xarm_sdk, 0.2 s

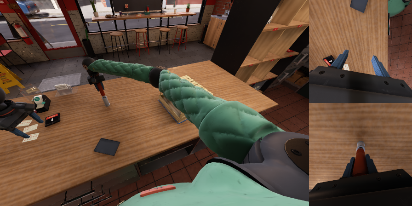R 951 126 950, -1 0 -100, -18 98 0, 30. L 601 407 1062, 0 0 -100, -90 43 0, 70. Base. Head -21 46. Camera 141 -23 1524, 64 -25 -72, -36 -93 1
right.set_servo_cartesian([951.0, 125.9, 950.5, 179.9, -0.7, -169.5])
right.set_gripper_position(235)
left.set_servo_cartesian([600.7, 407.0, 1061.8, 180.0, -0.2, -115.3])
left.set_gripper_position(544)
base.move(0.0, 0.0, 0.0)
head.move(-21.2, 45.9)

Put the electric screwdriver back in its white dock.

right.set_servo_cartesian([949.6, 126.3, 941.2, 179.9, -0.7, -169.4])
right.set_gripper_position(158)
left.set_servo_cartesian([600.5, 406.8, 1062.1, 180.0, -0.1, -115.3])
